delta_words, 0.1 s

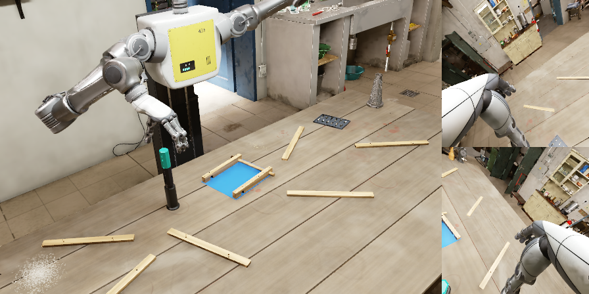R -199 543 992, -1 100 0, 89 0 -46, 104, tips 9 -10 133, 25 112 135, 6 113 135, -11 113 131. L 476 281 1622, 0 100 0, -61 0 79, 104, tips 9 10 133, 25 -112 135, 7 -113 135, -11 -113 131. Base. Camera 876, -4 50 87, 100 7 0

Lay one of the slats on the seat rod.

R left 3 down 1 near 1 tipaway 0t500500500i500500500m500500500r500500500 L left 4 up 2 near 2 tipaway 0 B500503500
